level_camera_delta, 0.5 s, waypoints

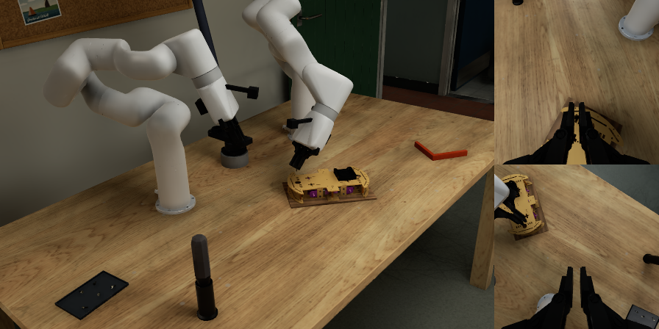R -61 516 1258, 37 92 -8, -19 -1 -98, 10. L 114 677 1412, -53 76 -37, -56 2 83, 6. Camera 815, -3 44 90, 100 6 0

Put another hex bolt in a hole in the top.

R386497449518540510500 L495525578515474485494
